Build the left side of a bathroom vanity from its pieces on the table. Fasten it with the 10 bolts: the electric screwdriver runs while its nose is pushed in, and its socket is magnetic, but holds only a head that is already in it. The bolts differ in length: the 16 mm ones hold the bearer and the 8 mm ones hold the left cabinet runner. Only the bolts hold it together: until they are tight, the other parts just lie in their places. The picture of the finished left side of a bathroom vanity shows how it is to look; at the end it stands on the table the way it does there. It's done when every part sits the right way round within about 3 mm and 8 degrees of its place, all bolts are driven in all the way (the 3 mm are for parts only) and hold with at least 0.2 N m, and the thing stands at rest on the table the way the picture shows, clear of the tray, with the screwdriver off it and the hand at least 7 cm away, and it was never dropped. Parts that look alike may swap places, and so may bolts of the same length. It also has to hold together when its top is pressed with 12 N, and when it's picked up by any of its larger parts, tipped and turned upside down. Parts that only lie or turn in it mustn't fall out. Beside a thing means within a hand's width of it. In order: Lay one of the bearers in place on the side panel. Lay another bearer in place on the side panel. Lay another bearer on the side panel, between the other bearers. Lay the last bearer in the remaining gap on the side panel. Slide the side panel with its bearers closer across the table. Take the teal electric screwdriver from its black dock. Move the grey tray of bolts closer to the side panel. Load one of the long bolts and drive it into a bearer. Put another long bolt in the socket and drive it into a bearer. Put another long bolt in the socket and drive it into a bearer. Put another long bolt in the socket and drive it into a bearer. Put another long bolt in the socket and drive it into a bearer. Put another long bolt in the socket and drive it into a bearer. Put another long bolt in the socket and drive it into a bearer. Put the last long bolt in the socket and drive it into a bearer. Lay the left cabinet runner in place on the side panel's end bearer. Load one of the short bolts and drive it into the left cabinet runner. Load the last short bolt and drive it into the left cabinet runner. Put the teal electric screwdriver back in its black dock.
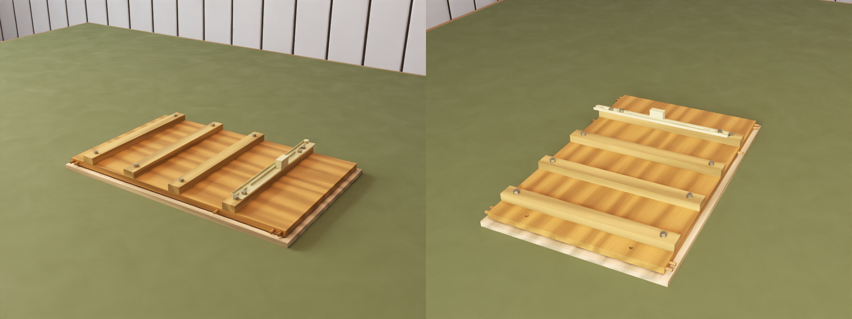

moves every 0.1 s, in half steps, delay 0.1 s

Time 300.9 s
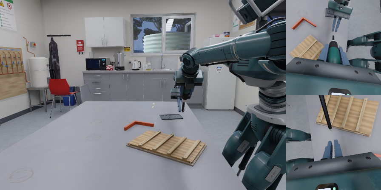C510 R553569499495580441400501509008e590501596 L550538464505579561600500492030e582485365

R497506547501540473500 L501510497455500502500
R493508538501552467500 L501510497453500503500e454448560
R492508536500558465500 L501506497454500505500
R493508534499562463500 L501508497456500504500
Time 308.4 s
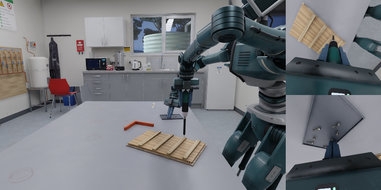C510 R543597554471590466577501436002e609503608 L550553465501600500600499493030e563474394

L501502502
hold
L502502499
L499502498
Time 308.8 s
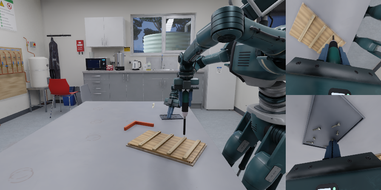C510 R543597554471590466577501436002e609503608 L550553465500600500600500493030e563473394

L498502501
L498502505
L502502504
L504502498
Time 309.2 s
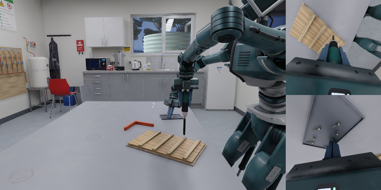C510 R543597554471590466577501436002e609503608 L550553465501600499600499493030e563473395

L500502496
L497504497
L498504501
L502504504
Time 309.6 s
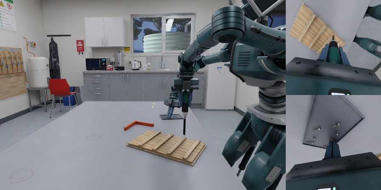C510 R543597554471590466577501436002e609503608 L550553465501600500600499493030e563474394

L503504501
L502506499
L499506498
hold
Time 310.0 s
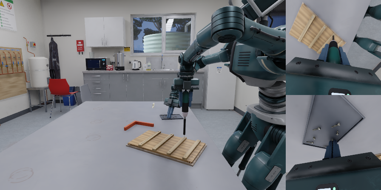C510 R543597554471590466577501436002e609503608 L550554465500600500600500493030e563474394

L500506500
hold
L500506500
hold
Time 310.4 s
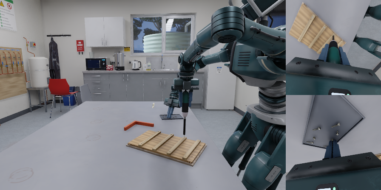C510 R543597554471590466577501436002e609503608 L550554465500600500600500493030e563474394

hold
hold
hold
hold
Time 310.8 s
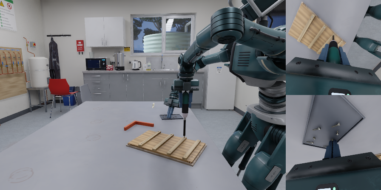C510 R543597555471590466577501436002e609503608 L550555465501600500600499493030e563474394

hold
hold
L500498500502500499500
hold
R501498502 L501500502
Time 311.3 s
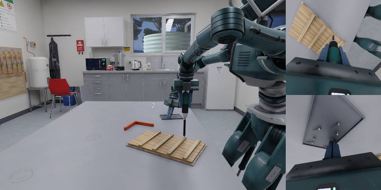C510 R543597555471590466577501436002e609503608 L550555464501600501600499493030e563474394

R501492502 L499504503
R501488502500492500500 L501506502
R501486502500484500500
R502492504500478500500 L500500500
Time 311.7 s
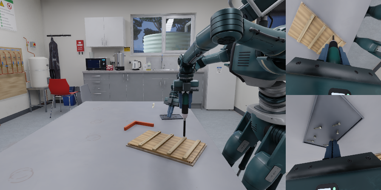C510 R543594555473590465580501440002e610502608 L550556465501600500600499493030e562475394

R504498505500472500500 L499500498
R503502503500470500500 L497502499
R503502503500470500500 L498502501
R502504504500476500500 L500504504
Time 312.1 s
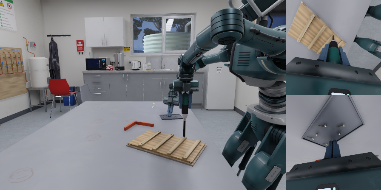C510 R544594556481590460591501459002e609503608 L550556464501600500600499493030e562475394

R501508502500484500500 L502506504
R503510501 L503508501
R501508502500498500515 L501508497
R499506503500500500508 L501510497
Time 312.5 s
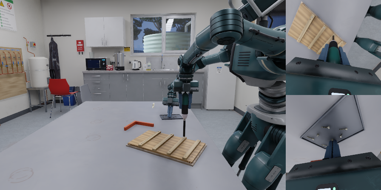C510 R544596556484590459594501466002e608504607 L550556465501600500600499493030e562475395

R498502501 L498512501
L499514503
L501514502
R500502500504500498500
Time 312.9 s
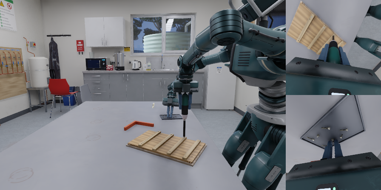C510 R544596556484590459594501466009e608504607 L550557465501600500600499493030e562476395

R500504500511500495500e482488493
R499504498520500491500
R500504500528500490500 L502512499
R501504502532500488500
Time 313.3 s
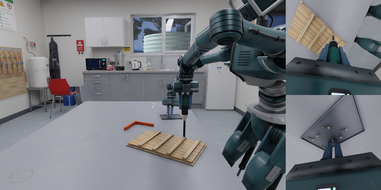C510 R544597556489595472594501466009e603502605 L550557465501600500600499493030e562475395

R502504504532500488500
R501504502530500489500 L501512502
R499504503528500490500
R498504501520500491500
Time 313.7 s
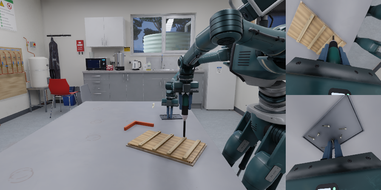C510 R544598557497600494594501466009e594500599 L550557465501600500600499493030e562475395

R498502501511500495500 L502512499
R500502500
R500502500502500499500
hold
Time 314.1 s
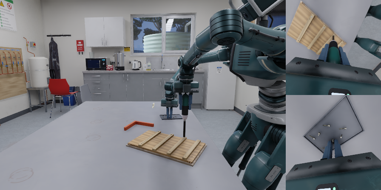C510 R544598557499600500594501466009e592500598 L550557465500600500600500493030e562476395

R500502500500500500491
hold
hold
hold
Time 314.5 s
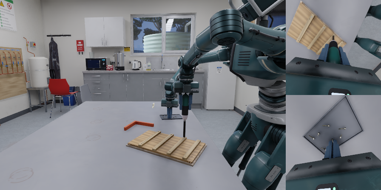C510 R545598557499600500594501466002e592500598 L550557465500600500600500493030e562476395

hold
hold
L503510501
hold
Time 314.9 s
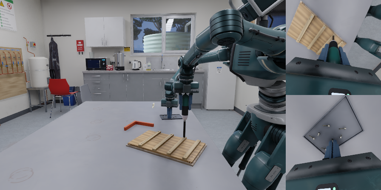C510 R544598557499600500594501466002e592500598 L550557465500600500600500493030e562476395

L501510502
hold
hold
hold
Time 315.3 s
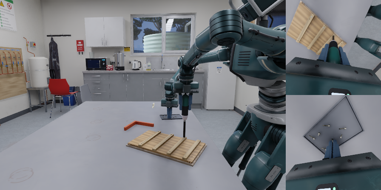C510 R544598557499600500594501466002e592500598 L550558465501600500600499493030e562476395

hold
hold
L503510501
hold
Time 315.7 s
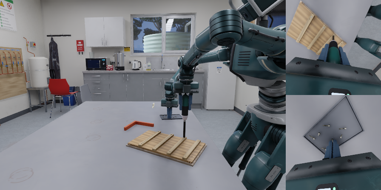C510 R544598557499600500594501466002e592500598 L550558465500600500600500493030e562476395

L503510501
hold
L501510502
L501512502
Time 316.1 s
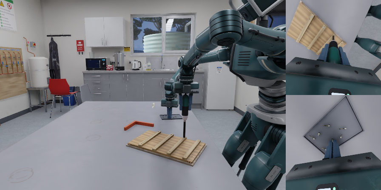C510 R544598557499600500594501466002e592500598 L550558465500600500600500493030e562476395

hold
hold
hold
hold
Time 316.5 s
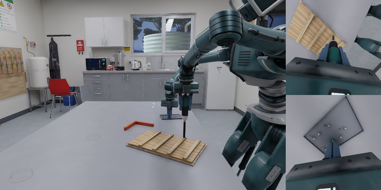C510 R544598557499600500594501466002e592500598 L550558465500600500600499493030e562476395

L500512500
hold
hold
hold
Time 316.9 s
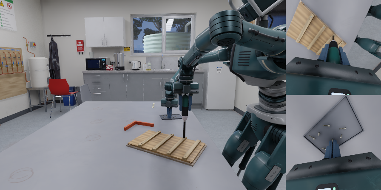C510 R544598557499600500594501466002e592500598 L550558465501600500600499493030e562476395

hold
L500512500
hold
L500514500
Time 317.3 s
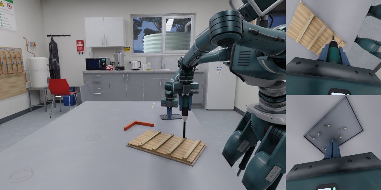C510 R544598557499600500594501466002e592500598 L550558465501600500600499493030e562476395

hold
L502514499
hold
hold
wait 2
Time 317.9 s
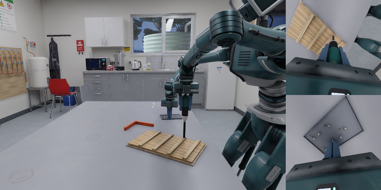C510 R544598557499600500594501466002e592500598 L550558465501600500600499493030e562476395

hold
hold
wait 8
R498500501
R497492499 L501508502
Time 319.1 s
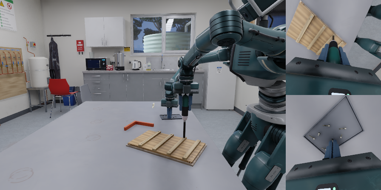C510 R544598557499600500594501466002e592500598 L550558465501600500600499493030e562476395

R497478499 L501502502
R499460498500498500500 L501500502
R502450495498492501500 L501500497506500499500
R502456486496478500500 L501500482517500499500
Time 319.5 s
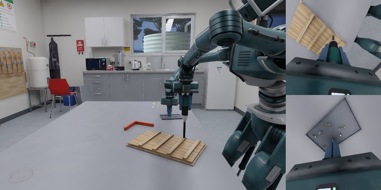C510 R544591556499600499594501467002e594497600 L550557465501600500600499493030e562476394

R502468475494462501500e501482502 L498502466530500498500
R504480465493448503500 L498504455536500497500
R503488457489438505500 L498504455538500496500
R504492455487436506500 L499508457537500495500
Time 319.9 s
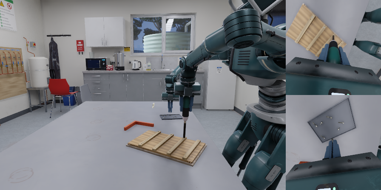C510 R545585550498600494600502498002e593495600 L550558457502598522600500493030e573482374

R506490454488436507500 L498510460535500495500
R507488456491436508500 L498508466530500498500
R505490456490436511500e490494493 L498504475523500498500
R507492456490436513500 L497502477522500499500
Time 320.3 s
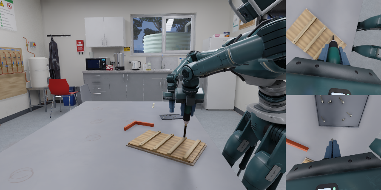C510 R546583540498599485589509545002e592495599 L549560449504589545600499493030e586488362

R507492456490436513500 L497498479522500499500
R507492456491436515500 L503486488515500500500
R505492456489436516500 L506470499511500500500
R506492458490438517500 L510448509513500499500
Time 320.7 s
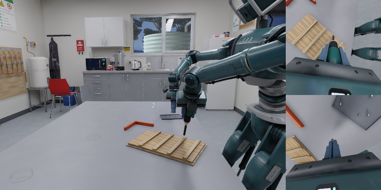C510 R548581530497597477556521580002e590495597 L549558446504582557600500493030e592490357

R507490457491438519500 L515430513516500497500
R507488457492438521500e490498493 L515424515519500498500
R506490458490438522500 L515430515519500498500e523492488
R506488460490438522500 L513452519516500497500
